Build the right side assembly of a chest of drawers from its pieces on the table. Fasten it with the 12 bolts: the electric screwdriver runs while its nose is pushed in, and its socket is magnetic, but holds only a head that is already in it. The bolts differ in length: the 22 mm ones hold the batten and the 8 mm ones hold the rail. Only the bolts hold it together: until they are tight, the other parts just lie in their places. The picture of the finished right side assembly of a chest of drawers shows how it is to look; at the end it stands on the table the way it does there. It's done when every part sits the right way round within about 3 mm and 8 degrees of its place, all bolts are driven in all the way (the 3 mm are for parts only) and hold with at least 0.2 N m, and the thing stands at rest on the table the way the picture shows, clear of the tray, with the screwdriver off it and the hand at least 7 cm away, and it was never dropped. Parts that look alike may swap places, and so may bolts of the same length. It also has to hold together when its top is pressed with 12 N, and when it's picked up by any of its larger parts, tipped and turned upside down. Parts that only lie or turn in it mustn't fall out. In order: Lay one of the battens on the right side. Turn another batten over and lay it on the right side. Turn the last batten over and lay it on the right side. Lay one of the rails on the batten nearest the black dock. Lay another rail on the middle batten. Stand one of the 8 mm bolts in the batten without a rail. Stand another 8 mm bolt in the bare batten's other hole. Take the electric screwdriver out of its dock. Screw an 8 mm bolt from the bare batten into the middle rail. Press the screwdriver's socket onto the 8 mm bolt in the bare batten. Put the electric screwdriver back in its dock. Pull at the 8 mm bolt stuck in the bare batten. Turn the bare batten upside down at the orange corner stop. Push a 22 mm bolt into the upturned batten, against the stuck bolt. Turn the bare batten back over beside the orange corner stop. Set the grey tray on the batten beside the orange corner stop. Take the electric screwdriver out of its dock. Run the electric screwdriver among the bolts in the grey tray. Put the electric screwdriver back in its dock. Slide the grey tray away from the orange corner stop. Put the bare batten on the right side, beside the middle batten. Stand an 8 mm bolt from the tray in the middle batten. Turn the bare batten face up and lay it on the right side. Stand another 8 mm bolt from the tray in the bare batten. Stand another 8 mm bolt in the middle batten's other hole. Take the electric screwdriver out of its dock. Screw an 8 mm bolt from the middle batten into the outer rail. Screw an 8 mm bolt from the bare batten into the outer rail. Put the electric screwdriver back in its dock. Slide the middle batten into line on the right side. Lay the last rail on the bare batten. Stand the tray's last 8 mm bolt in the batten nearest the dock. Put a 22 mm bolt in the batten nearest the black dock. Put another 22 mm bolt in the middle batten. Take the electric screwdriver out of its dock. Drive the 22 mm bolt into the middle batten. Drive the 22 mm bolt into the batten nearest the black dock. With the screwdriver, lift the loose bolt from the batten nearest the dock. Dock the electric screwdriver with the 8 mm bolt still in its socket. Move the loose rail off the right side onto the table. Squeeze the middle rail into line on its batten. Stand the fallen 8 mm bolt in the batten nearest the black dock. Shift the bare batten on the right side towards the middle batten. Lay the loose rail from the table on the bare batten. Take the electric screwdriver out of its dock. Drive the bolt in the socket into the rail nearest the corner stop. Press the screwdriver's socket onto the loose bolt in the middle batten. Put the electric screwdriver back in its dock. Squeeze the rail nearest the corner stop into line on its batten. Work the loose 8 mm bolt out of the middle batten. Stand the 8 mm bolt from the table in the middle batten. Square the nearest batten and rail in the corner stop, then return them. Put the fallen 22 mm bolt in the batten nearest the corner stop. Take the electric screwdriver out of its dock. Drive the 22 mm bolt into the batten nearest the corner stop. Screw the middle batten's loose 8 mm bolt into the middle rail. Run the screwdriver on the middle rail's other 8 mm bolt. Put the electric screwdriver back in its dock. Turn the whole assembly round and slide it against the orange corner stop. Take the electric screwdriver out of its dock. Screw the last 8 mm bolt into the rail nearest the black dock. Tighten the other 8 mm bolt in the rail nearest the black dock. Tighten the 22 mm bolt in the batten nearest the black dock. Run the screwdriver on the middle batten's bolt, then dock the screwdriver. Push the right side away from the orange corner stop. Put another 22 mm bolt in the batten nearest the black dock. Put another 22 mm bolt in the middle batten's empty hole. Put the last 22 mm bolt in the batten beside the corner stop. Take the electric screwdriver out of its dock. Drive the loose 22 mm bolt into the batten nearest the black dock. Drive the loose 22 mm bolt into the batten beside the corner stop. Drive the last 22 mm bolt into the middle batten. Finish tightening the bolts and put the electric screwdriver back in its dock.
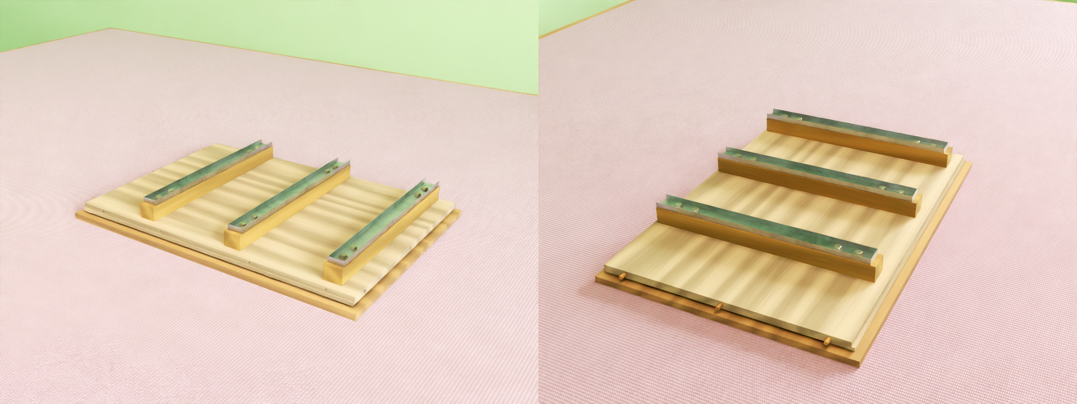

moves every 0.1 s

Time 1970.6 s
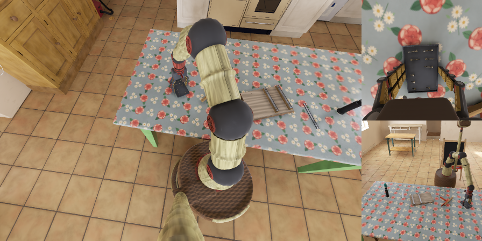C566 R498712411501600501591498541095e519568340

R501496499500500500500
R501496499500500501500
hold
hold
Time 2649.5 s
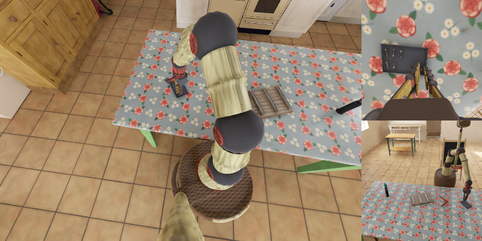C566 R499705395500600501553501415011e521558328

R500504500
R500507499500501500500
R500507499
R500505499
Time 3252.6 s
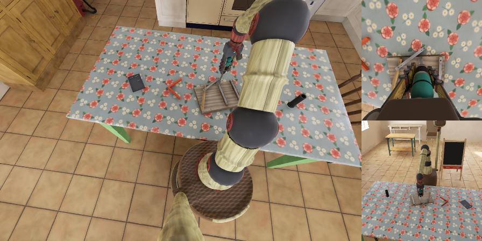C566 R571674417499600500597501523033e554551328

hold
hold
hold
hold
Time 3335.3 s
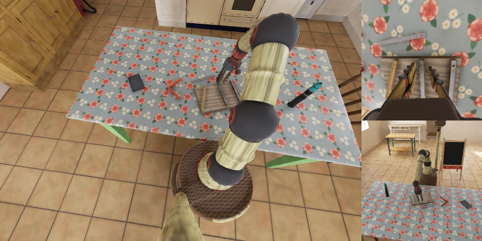C566 R571698414482598497596518522034e562564337

hold
hold
hold
hold
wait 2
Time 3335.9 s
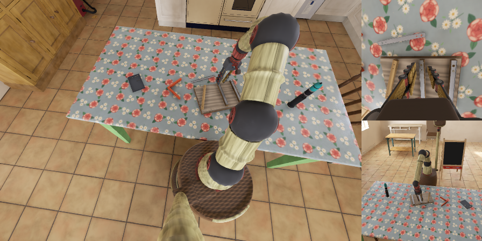C566 R571698414482598497596518522034e562564337

hold
hold
hold
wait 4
R500499499500500500494
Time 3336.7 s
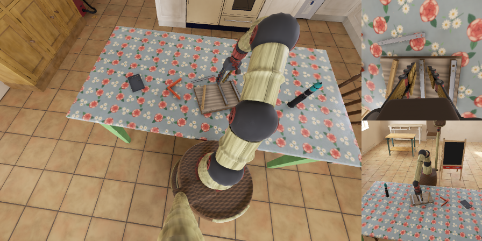C566 R571698414482598497596518522034e562564337

hold
R499500498
R498502499500500500505
R498505499
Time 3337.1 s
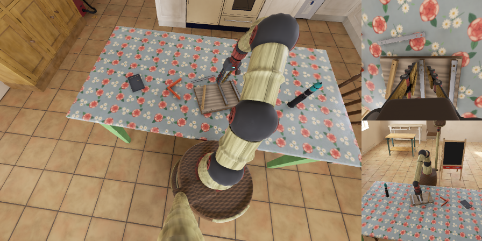C566 R571699414482598497596518522028e562564338

R499506499
R499506499
R498505499
R498504499
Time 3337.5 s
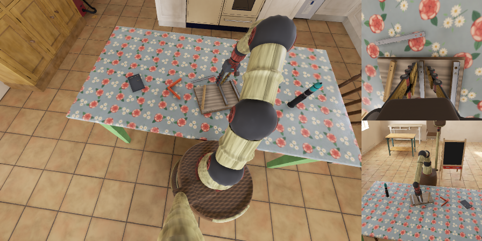C566 R571703414482598496596518522028e562566339

R498503499
R499502499
R499502499
R500501500
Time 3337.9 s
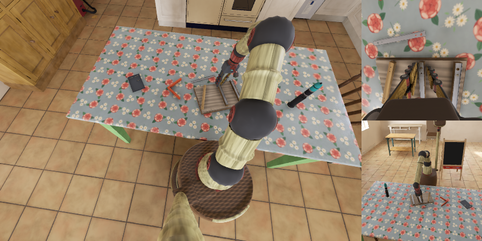C566 R570705414482598496596518522028e562567340

hold
R500499499
hold
hold
hold
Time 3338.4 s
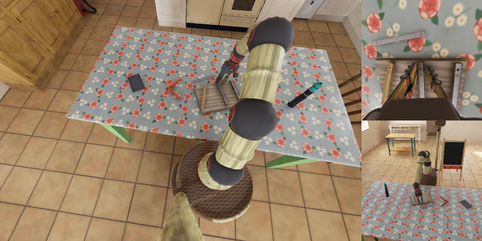C566 R571705414482598497596518522028e562567340

hold
hold
hold
hold
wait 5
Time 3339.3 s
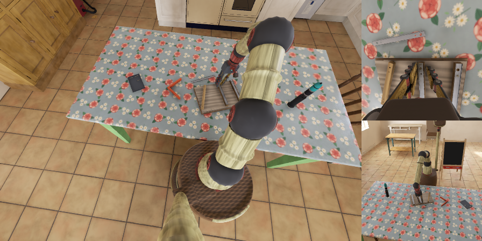C566 R571705414482598497596518522028e562567340

hold
hold
hold
hold
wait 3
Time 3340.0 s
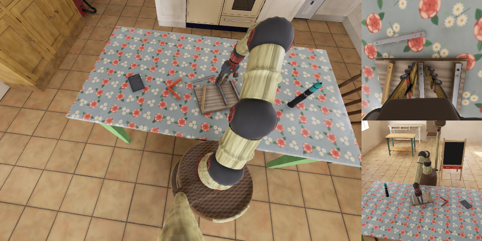C566 R571705414482598497596518522028e562567340

hold
hold
hold
hold
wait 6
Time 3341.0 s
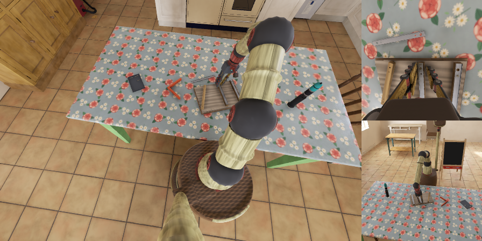C566 R571705414482598497596518522028e562567340

hold
hold
hold
hold
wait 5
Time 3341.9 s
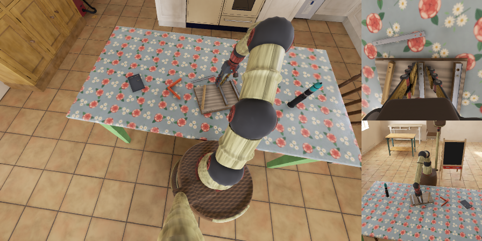C566 R571705414482598497596518522028e562567340

hold
hold
hold
hold
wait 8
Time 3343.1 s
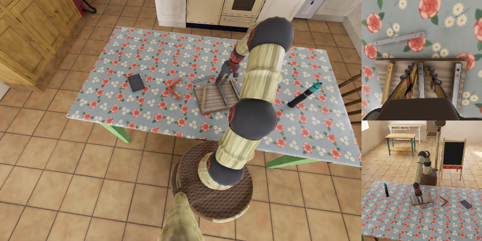C566 R571705414482598497596518522028e562567340

hold
hold
hold
hold
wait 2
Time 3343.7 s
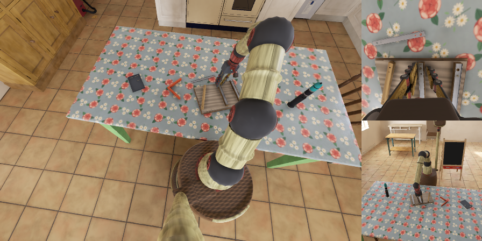C566 R571705414482598497596518522028e562567340

hold
hold
hold
hold
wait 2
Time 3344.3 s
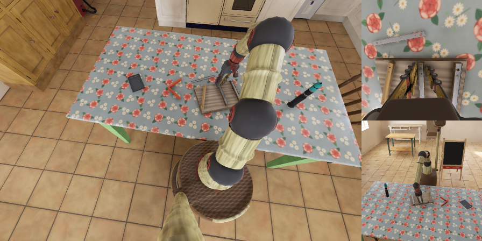C566 R571705414482598497596518522028e562567340

hold
hold
hold
hold
hold
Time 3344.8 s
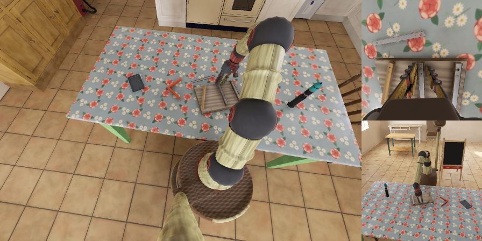C566 R571705414482598497596518522028e562567340

hold
hold
hold
hold
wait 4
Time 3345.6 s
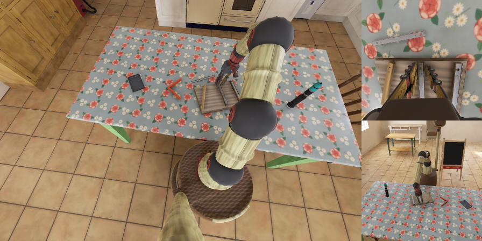C566 R571705414482598497596518522028e562567340

hold
hold
hold
hold
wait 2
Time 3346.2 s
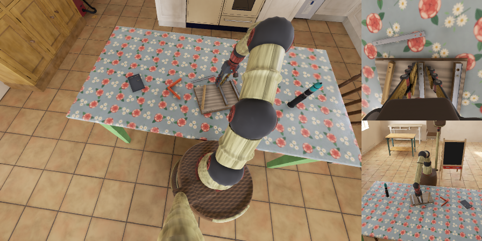C566 R571705414482598497596518522028e562567340

R499498499
hold
R498498499
R499498499500500500488
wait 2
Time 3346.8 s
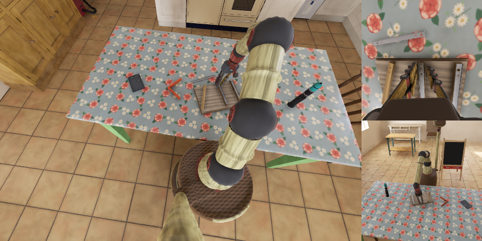C566 R570705414482598496596518522028e562567340

hold
hold
hold
hold
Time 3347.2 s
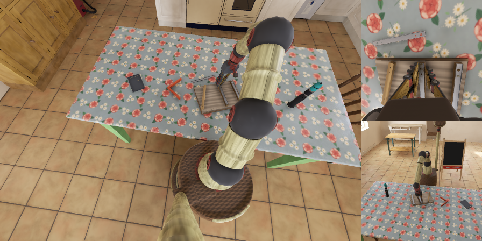C566 R570705414482598496596518522018e562567340

hold
hold
hold
hold
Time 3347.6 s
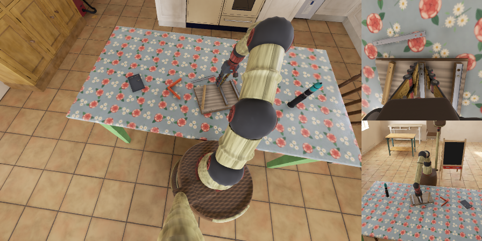C566 R570705414482598496596518522018e562567340

hold
hold
hold
hold
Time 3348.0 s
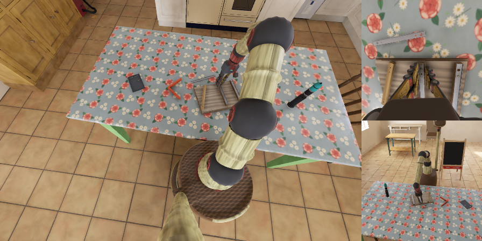C566 R570705414482598496596518522018e562567340

hold
hold
hold
hold
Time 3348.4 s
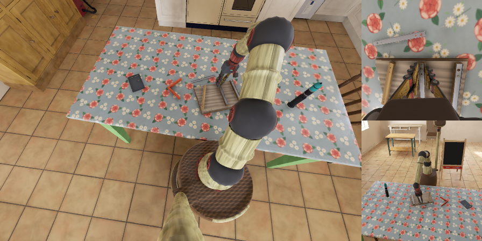C566 R570705414482598496596518522018e562567340

hold
hold
hold
hold
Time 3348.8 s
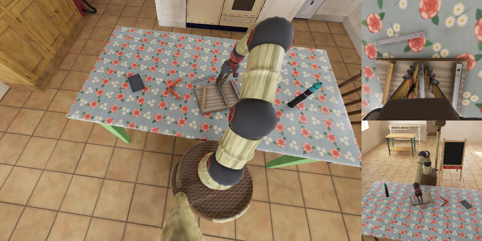C566 R570705414482598496596518522018e562567340

hold
hold
hold
hold
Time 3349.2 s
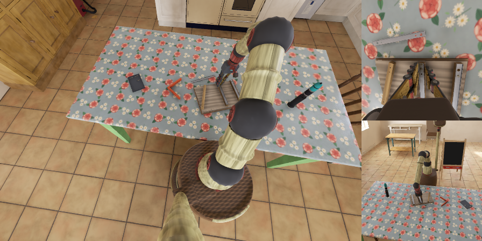C566 R570705414482598496596518522018e562567340

hold
hold
hold
hold
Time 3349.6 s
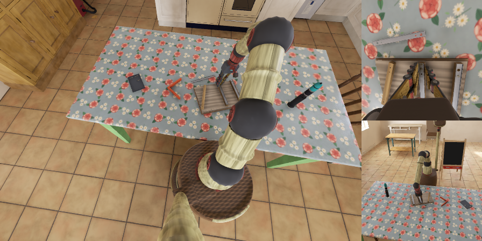C566 R570705414482598496596518522018e562567340

hold
hold
hold
hold
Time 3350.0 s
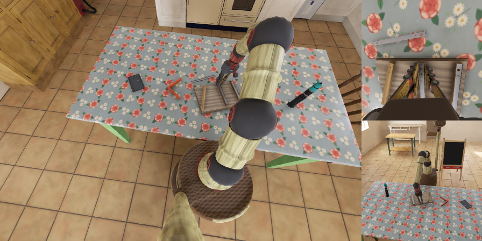C566 R570705414482598496596518522018e562567340

hold
hold
hold
hold
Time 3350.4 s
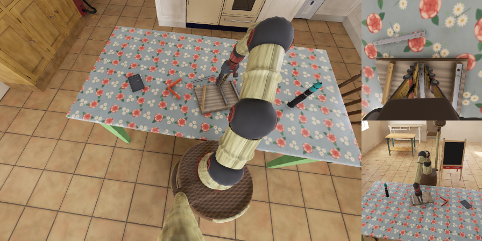C566 R570705414482598496596518522018e562567340

hold
hold
hold
hold
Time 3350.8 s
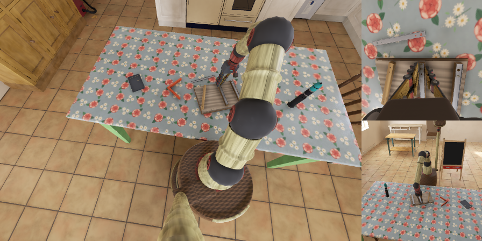C566 R570705414482598496596518522018e562567340

hold
hold
hold
hold
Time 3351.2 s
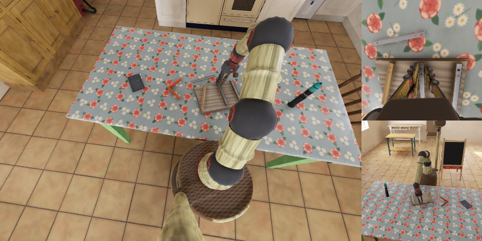C566 R570705414482598496596518522018e562567340

hold
hold
hold
hold
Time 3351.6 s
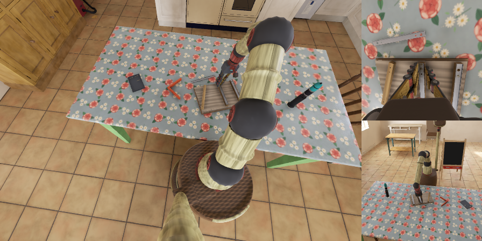C566 R570705414482598496596518522018e562567340

hold
hold
hold
hold
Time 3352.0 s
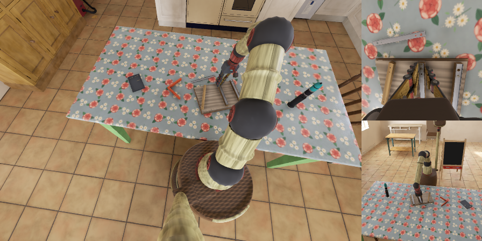C566 R570705414482598496596518522018e562567340

hold
hold
hold
hold
